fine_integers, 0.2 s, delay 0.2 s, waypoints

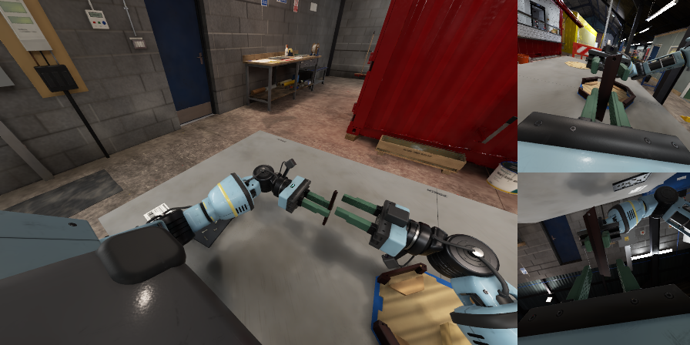R 549 62 199, 0 100 0, -100 0 0, 45. L 552 98 159, 1 -100 0, -100 -1 0, 20. Base. Head 38 38. Camera 195 53 525, 62 48 -62, 62 -79 0
54942,6196,19876,-12130,12122,12113,4455,55182,9788,15923,12112,-12028,12132,2031,0,0,0,6626,6634

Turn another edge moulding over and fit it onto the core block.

55059,8344,19845,-12189,12224,12039,4455,55174,9870,15922,12107,-12025,12132,1061,-55,21,1,6566,6633
